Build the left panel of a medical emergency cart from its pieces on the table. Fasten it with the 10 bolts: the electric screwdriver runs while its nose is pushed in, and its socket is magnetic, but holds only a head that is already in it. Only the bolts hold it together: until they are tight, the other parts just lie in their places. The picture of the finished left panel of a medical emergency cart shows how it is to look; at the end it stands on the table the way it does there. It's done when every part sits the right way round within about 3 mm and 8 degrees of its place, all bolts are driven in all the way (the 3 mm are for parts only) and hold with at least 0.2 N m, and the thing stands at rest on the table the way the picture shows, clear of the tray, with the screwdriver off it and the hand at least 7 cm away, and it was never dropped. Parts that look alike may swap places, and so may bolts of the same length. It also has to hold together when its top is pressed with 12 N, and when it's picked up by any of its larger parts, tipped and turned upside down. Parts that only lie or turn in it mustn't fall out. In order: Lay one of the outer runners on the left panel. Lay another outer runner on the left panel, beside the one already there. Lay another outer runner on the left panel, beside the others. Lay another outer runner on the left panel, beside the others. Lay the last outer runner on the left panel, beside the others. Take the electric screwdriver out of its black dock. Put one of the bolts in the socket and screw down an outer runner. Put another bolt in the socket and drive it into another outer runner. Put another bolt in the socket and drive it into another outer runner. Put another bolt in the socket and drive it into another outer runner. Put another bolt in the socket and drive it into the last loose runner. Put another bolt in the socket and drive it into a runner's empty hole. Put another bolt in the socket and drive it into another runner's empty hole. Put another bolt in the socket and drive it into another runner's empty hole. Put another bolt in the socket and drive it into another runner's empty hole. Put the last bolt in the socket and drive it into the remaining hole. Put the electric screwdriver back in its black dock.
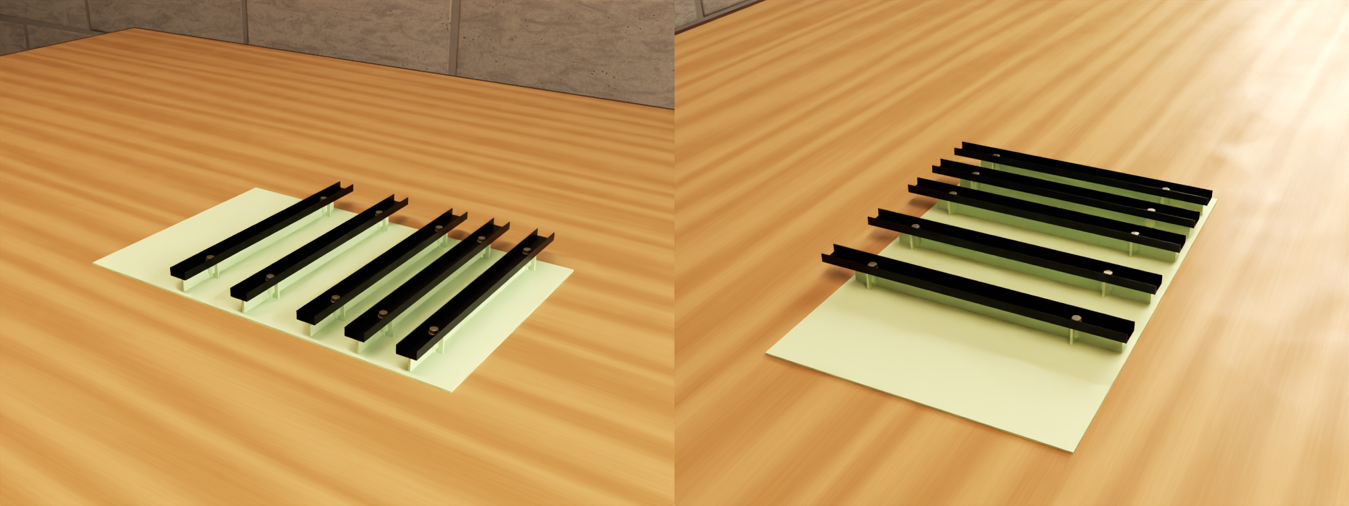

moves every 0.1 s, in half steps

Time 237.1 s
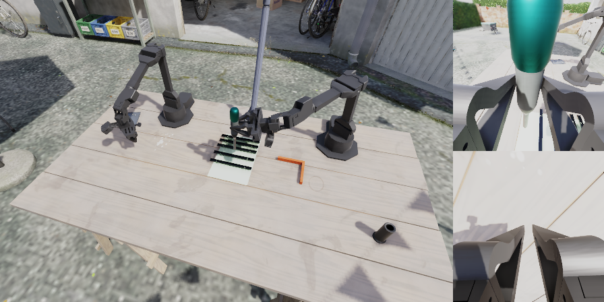C547 R371715468500600495543496410011 L498653422404526514514500599029

R399498601496474508500
R404498607496472508500
R408498614499472509500
R417498620499472509500
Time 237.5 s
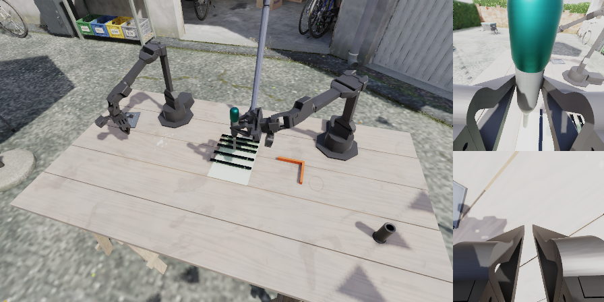C547 R356717486498600495558497419011 L498653422404526514514500599029

R427498625501472508500
R435500629501470508500
R443500634501470508500
R452502637501470508500
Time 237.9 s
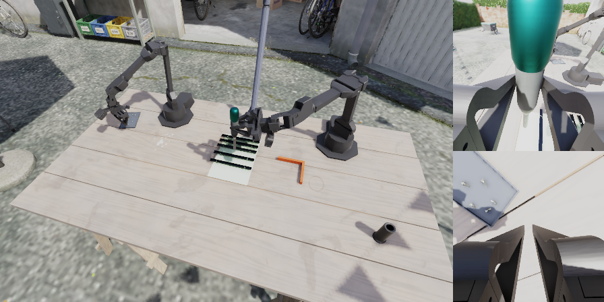C547 R346718507496600496573500431011 L498653422404526514514500599029

R463502642503470508500
R474504645503470508500
R485506641502470506500
R498514628503474503500
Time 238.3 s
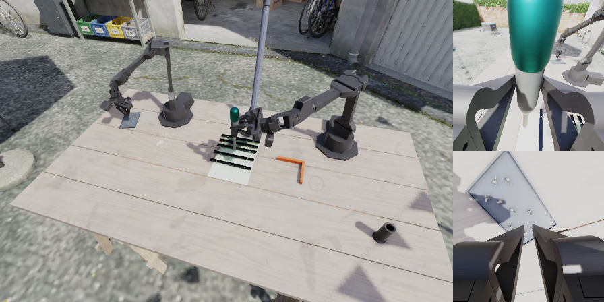C547 R342721530496600497584502447011 L498652422404526514514500599029

R506520608503478503500
R509524580503482503500
R507524557501488504500
R505524534
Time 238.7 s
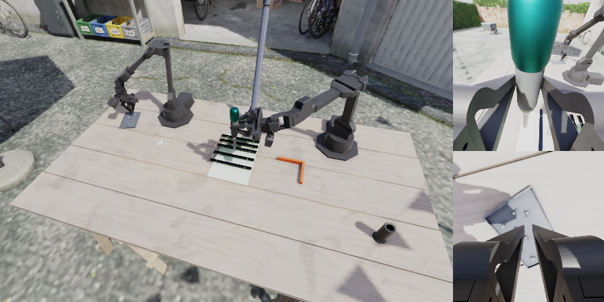C547 R343725542495600498589504455011 L498652422404526514514500599029

R502520518
hold
R499506503
hold
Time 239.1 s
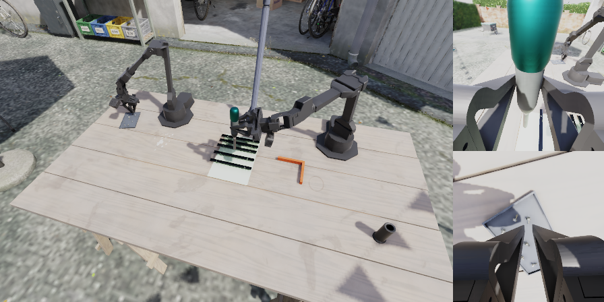C547 R344727544495600498589504456011 L498652422404526514514500599029

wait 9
R500498500
R500500500
R500506500500504500500
R497512499500506500500
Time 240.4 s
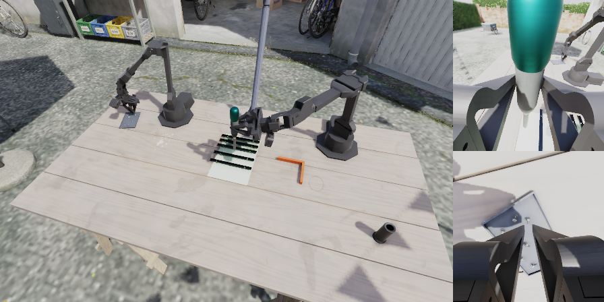C547 R344728544495600498589504455011 L498652422404526514514500599029

R497520499500510500500
R499524498
R499524498501506502500
R499520498
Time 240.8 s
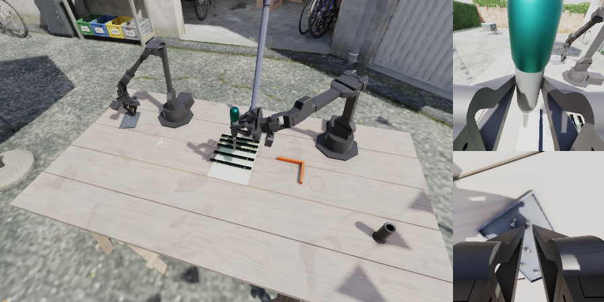C547 R344731544495600498587503451011 L498652422404526514514500599029

R499516498
R499510498
R501506497
hold
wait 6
